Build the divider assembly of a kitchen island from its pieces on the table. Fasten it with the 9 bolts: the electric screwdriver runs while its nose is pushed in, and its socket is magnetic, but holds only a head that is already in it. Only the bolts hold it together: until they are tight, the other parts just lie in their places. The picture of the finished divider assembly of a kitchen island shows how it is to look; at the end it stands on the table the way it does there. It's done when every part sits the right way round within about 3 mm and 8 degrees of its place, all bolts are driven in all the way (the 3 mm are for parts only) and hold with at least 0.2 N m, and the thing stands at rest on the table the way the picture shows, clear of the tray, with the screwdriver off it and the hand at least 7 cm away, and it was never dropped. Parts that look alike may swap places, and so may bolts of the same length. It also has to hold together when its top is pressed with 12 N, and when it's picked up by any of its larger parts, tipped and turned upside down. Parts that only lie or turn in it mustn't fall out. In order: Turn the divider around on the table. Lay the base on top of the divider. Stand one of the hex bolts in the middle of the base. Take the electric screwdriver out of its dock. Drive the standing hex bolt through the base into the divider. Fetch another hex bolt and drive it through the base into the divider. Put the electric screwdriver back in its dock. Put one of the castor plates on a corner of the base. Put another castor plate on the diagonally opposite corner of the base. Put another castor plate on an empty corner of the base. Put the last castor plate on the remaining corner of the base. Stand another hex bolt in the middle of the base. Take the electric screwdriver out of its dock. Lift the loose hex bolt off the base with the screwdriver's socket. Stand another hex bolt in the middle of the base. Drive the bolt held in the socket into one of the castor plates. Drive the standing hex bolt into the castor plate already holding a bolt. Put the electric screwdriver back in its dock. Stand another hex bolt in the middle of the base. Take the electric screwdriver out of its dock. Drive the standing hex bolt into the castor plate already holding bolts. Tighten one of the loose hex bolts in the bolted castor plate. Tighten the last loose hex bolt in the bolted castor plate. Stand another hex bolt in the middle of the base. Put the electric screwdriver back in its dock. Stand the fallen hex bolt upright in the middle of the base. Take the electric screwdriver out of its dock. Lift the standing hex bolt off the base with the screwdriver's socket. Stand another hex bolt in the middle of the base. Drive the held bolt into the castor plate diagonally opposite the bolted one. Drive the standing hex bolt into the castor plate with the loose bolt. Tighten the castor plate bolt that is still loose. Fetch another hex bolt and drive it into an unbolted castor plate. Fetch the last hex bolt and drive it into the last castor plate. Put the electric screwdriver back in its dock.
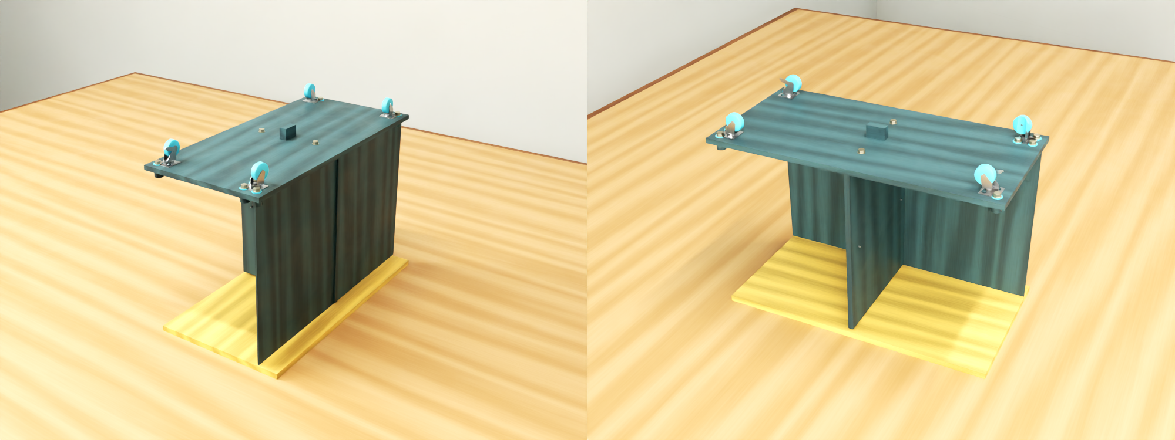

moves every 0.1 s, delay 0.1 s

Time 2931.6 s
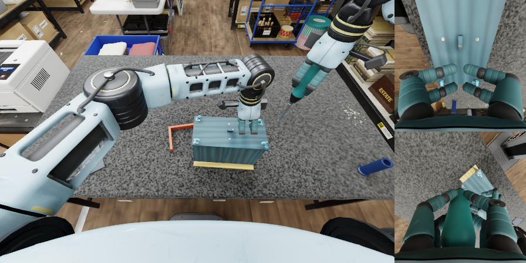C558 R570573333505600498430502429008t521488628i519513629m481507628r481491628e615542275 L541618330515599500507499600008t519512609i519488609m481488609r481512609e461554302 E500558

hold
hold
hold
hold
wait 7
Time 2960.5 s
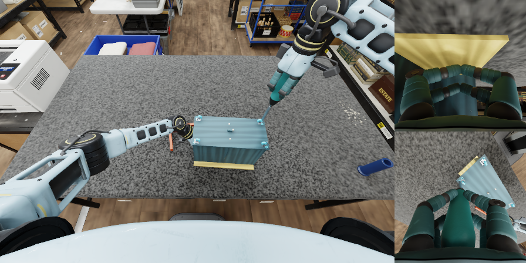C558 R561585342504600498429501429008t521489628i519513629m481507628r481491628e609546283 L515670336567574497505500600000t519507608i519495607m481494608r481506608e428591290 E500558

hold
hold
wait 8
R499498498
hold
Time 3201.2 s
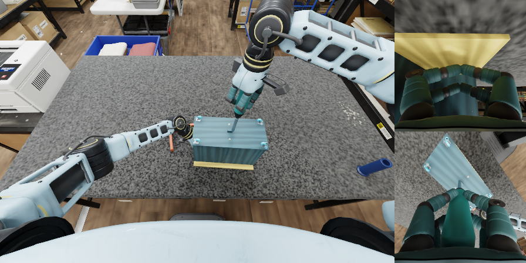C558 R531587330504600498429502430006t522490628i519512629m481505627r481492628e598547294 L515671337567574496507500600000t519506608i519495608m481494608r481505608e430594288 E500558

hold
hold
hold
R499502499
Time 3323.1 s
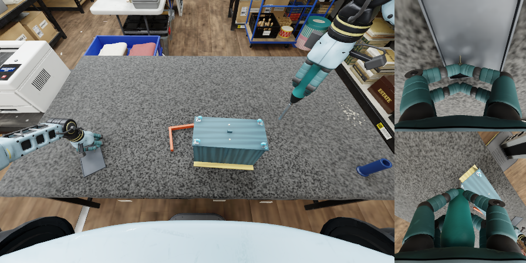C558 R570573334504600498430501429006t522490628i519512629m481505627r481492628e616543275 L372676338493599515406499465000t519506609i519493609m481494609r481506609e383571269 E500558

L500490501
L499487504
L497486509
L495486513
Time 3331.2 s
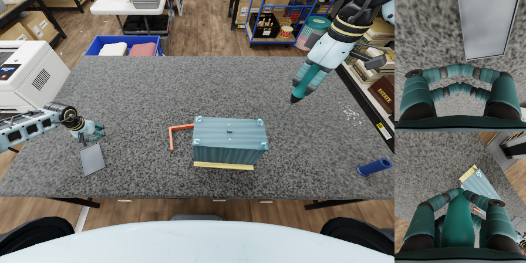C558 R570573334504600498430501429006t522490628i519512629m481505627r481492628e616543275 L382659342493599516406499465000t519506609i519494609m481494609r481506609e380563267 E500558

L553454495
L554457495
L556460495
L557463494500502499500
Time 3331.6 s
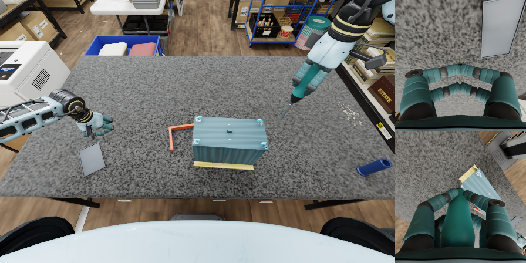C558 R570573334504600498430501429006t522490628i519512629m481505627r481492628e615542275 L399645341493599516406499465000t519506609i519494609m481494609r481506609e378558265 E500558

L559467493501507500500
L561471493503516500500
L564475493504524501500
L566480493505529501500e510498519
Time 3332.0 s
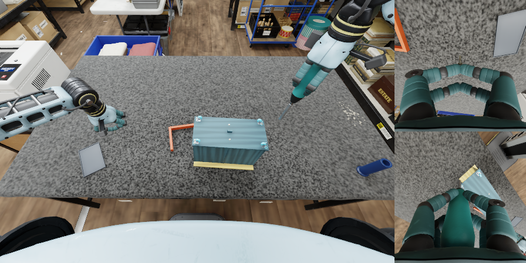C558 R570573334504600498430501429006t522490628i519512629m481505627r481492628e615542275 L417634340494598517404499471000t519506609i519494609m481494609r481506609e379557268 E500558

L567484493506532500500
L569490493507532499500
L570494492507532499500
L571495492507532498500e520505527
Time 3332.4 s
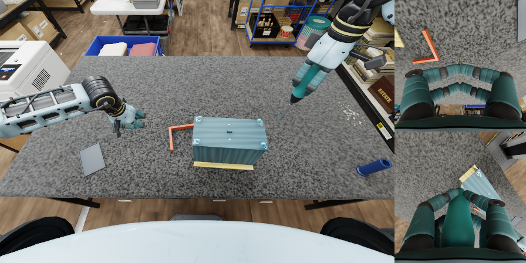C558 R570574334504600498430501429006t522490628i519512629m481505627r481492628e615543275 L438628338500597525400499504000t519506609i519494609m481494609r481506609e382557274 E500558

L570494492507532497500
L569494492507532497500
L568495492506532496500
L568495492506532496500e528504527
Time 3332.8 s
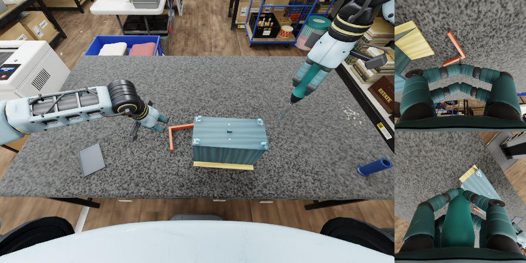C558 R570573334504600498430501429006t522490628i519512629m481505627r481492628e615542275 L461626337511595530408499538000t519506609i519494609m481494609r481506609e389559283 E500558

Re500497499 L568494492506532495500
L569493493506532494500
L570493493505533494500
L570493494504533494500
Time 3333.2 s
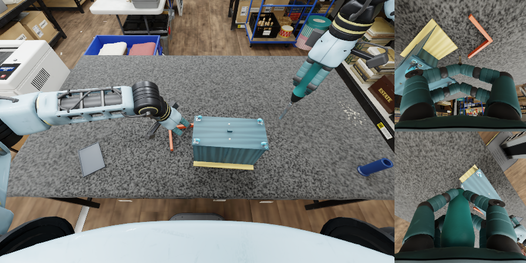C558 R570573334504600498430501429006t522490628i519512629m481505627r481492628e615541275 L484624335526592529426499568000t519506609i519494609m481494609r481506609e398560292 E500558

L569493494504532493500
L569493495504532492500e543504520
L569493495503532492500
L568493495503532492500
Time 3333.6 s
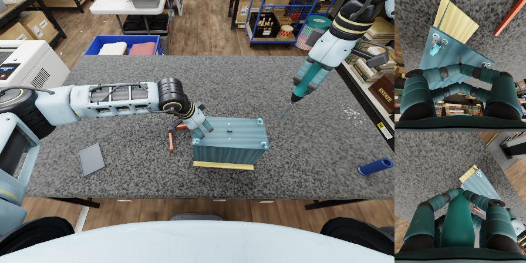C558 R570572334504600498430501429006t522490628i519512629m481505627r481492628e615541275 L507622333541589521455500589000t519506609i519494609m481494609r481506609e411562299 E500558

L566493495502530492500
L561493495502528492500
L552495495501524493500
L540496496501518495500
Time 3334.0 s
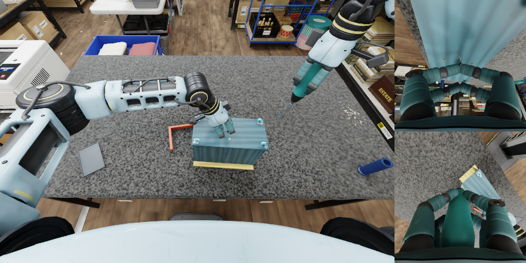C558 R570573334504600498430501429006t522490628i519512629m481505627r481492628e615541275 L529620331552585506488500599000t519506609i519494609m481494609r481506609e427563303 E500558

L527497497500513496500
L515498498
hold
hold
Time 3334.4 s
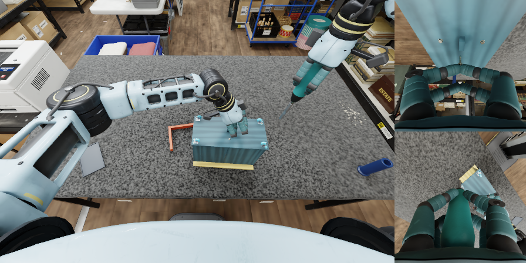C558 R570573334504600498430501429006t522490628i519512629m481505627r481492628e615541275 L541619330556583497505500600000t519506609i519494609m481494609r481506609e437565304 E500558

hold
hold
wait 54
L499500498500500496500
L501503498500500486500
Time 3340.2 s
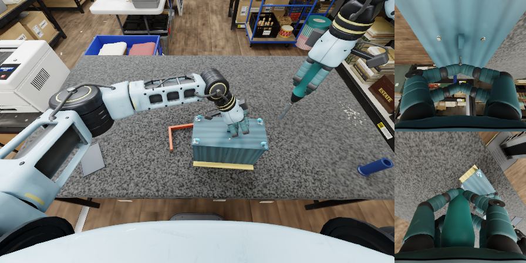C558 R570573334504600498430501429006t522490628i519512629m481505627r481492628e615541275 L541619330556583497506500600000t519506609i519494609m481494609r481506609e438566304 E500558

L501505499500500478500
L498506500500500476500
L495505500500500480500
R499498498 L493504500
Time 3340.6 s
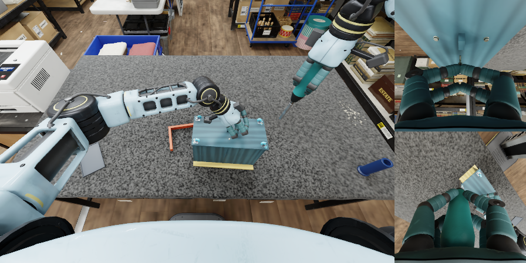C558 R570573334504600498430501429006t522490628i519512629m481505627r481492628e615541275 L543620330570571496506499600000t519506609i519494609m481494609r481506609e432572302 E500558

L493502499500500496500
L494499499500500504500
L494498499501500509500
L494497499501500511500
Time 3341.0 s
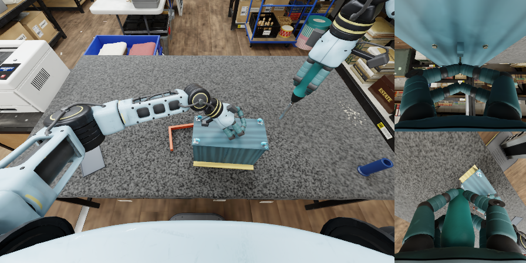C558 R570573333504600498430501429006t522490628i519512629m481505627r481492628e615541275 L541621330576565496506499600000t519506609i519494609m481494609r481506609e429576300 E500558

L494498499501500510500
L494499499
hold
hold
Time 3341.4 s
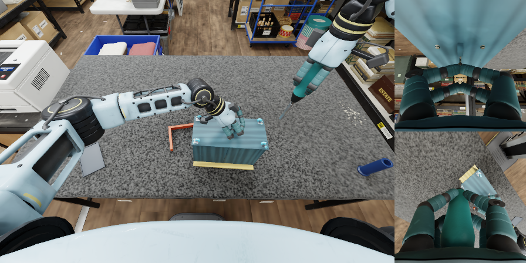C558 R570573333504600498430501429006t522490628i519512629m481505627r481492628e615541275 L539621330568573497506499600000t519506609i519494609m481494609r481506609e430572301 E500558

hold
hold
hold
L500500498
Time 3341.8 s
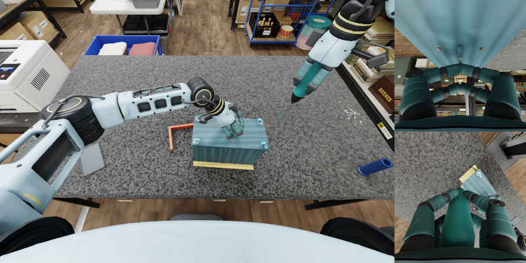C558 R570573333504600498430501429006t522490628i519512629m481505627r481492628e615541275 L539621330568574497506499600000t519506609i519494609m481494609r481506609e430572302 E500558

hold
hold
L499499499
hold
hold
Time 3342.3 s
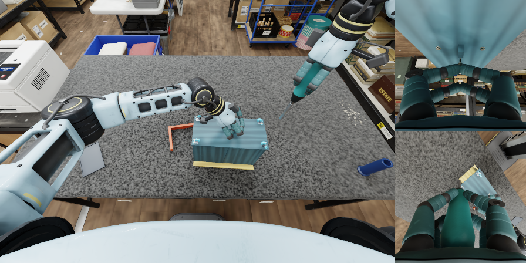C558 R570573333504600498430501429006t522490628i519512629m481505627r481492628e615541275 L539621330568574497506499600000t519506609i519494609m481494609r481506609e430572302 E500558

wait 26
L499500498
L498501498
L498502498
hold
L499502499
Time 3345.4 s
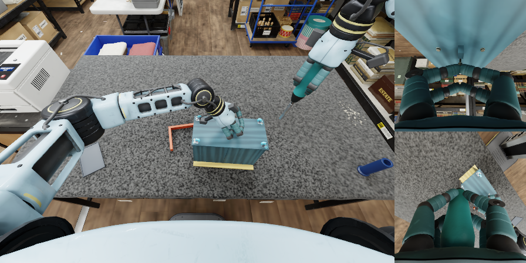C558 R570573333504600498430501429006t522490628i519512629m481505627r481492628e615541275 L539622330568574497506499600000t519506609i519494609m481494609r481506609e430572302 E500558

L499503499
hold
L499503499
hold
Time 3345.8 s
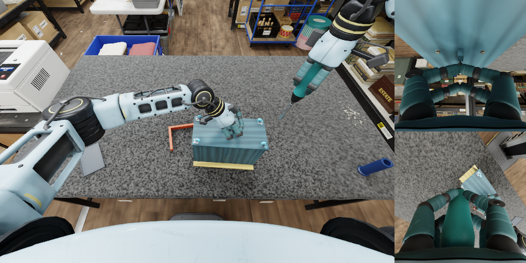C558 R570573333504600498430501429006t522490628i519512629m481505627r481492628e615541275 L539623330568574497506499600000t519506609i519494609m481494609r481506609e430572301 E500558

L499502498
L499501498
hold
hold
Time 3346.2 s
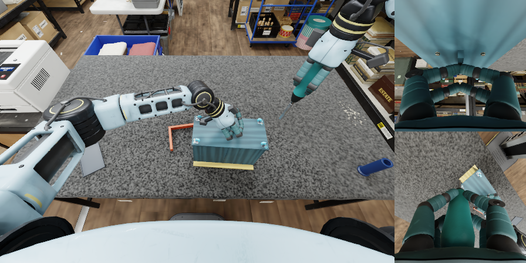C558 R570573333504600498430501429006t522490628i519512629m481505627r481492628e615541275 L539624330568574497506499600000t519506609i519494609m481494609r481506609e430573301 E500558

hold
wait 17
L499500498
hold
hold
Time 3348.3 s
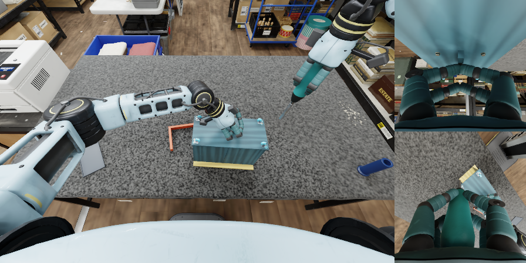C558 R570573333504600498430501429006t522490628i519512629m481505627r481492628e615541275 L539624330568574497506499600000t519506609i519494609m481494609r481506609e430573301 E500558

L499500499
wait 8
L499499499
hold
hold
hold
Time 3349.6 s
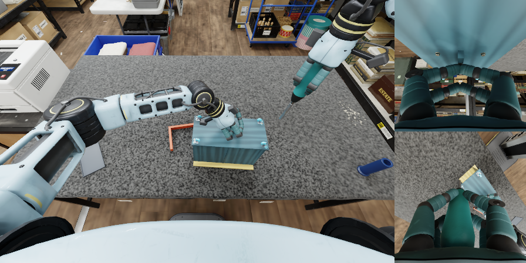C558 R570573333504600498430501429006t522490628i519512629m481505627r481492628e615541275 L539624330567574497506499600000t519506608i519494608m481494609r481506609e430573301 E500558

hold
hold
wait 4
Lr500495496
Lt500499499i500502498m500503498r500498498
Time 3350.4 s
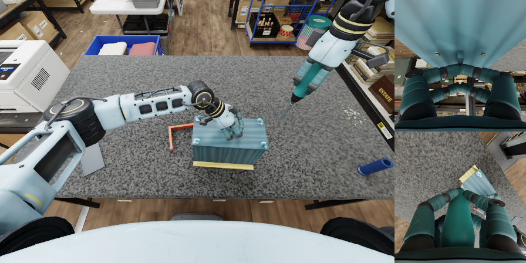C558 R570573333504600498430501429006t522490628i519512629m481505627r481492628e615541275 L539624330568574497506499600000t519506608i519494609m481494609r481506609e430573301 E500558

Lt500502500i500498500m500498500r500502500
Lt500504500i500496500m500496500r500504500
hold
hold
hold
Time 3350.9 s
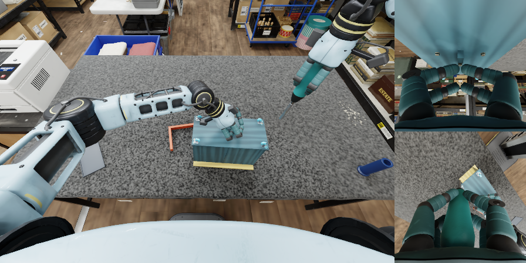C558 R570573333504600498430501429006t522490628i519512629m481505627r481492628e615541275 L539624330568574497506499600002t519509609i519491609m481491609r481509609e430573301 E500558

Lr500501500
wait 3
L498497499
L496495499
L495490499
L493484499t500501500
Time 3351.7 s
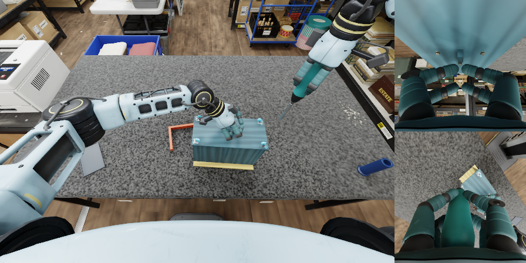C558 R570573333504600498430501429006t522490628i519512629m481505627r481492628e615541275 L539623330568574497506499600003t519510609i519490609m481490609r481510609e430572301 E500558

L496483499500500504500
L500485498501500510500i500499500m500499500r500501500
L505490498501500517500
L507494498501500521500t500501500
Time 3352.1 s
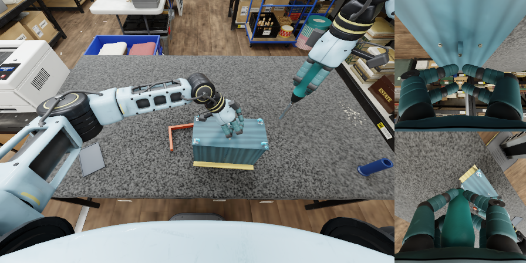C558 R570572333504600498430501429006t522490628i519512629m481505627r481492628e615541275 L538618330563577497506499600004t519510609i519490609m481490609r481510609e430569302 E500558

L509496498502500523500m500499500
L508497498502500524500i500499500r500501500
L508497498502500524500
L508497498502500524500t500501500m500499500
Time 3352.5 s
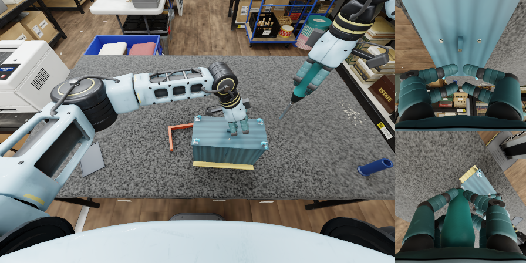C558 R570573333504600498430501429006t522490628i519512629m481505627r481492628e615541275 L539618330542591498507499600006t519511609i519489609m481489609r481511609e441561305 E500558

L508498498502500523500
L506498498502500520500
L504498498502500514500
hold
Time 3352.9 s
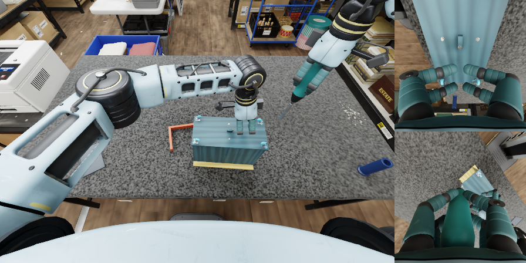C558 R570573333504600498430501429006t522490628i519512629m481505627r481492628e615541275 L541618330519598499507500600008t519512609i519488609m481488609r481512609e457555304 E500558

hold
hold
hold
hold
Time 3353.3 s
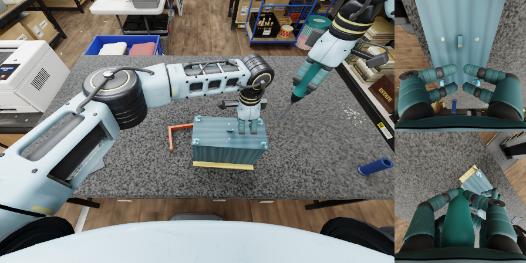C558 R570572333504600498430501429006t522490628i519512629m481505627r481492628e615541275 L541618330515599500507499600008t519512609i519488609m481488609r481512609e461554302 E500558

hold
hold
hold
hold
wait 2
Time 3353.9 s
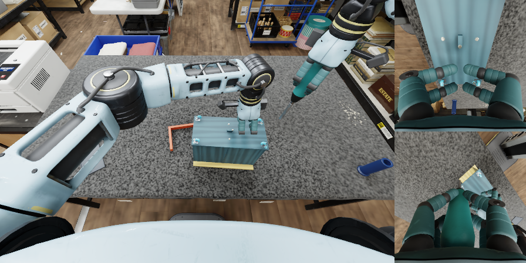C558 R570573333504600498430501429006t522490628i519512629m481505627r481492628e615541275 L541618330515599500507499600008t519512609i519488609m481488609r481512609e461554302 E500558

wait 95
R492498498 L492499500500500498500t500499500
R481499498 L480498502500500495500
R464499497 L464497505499500489500i500501499m500502499r500498499
R448499497 L447496506499499484500t500498499i500504498m500504498r500495498
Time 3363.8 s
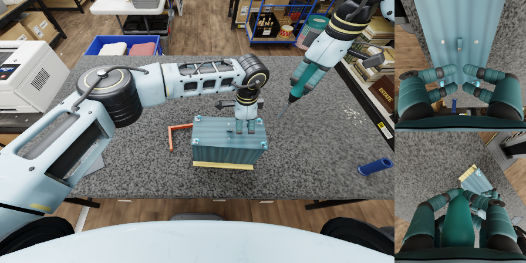C558 R567573333504600498429501429006t522490628i519512629m481505627r481492628e614541276 L538618331518598500507499600007t519511609i519488609m481488609r481512609e458554304 E500558

R437501496 L436495507498499480500t500497498i500505497m500506497r500494496
R434504497 L431495508498500478500t500497498i500506497m500505497r500494497
R440509497 L430496508498500478500i500504498
R450516498 L431500508498500478500t500498500i500503499m500503499r500497499
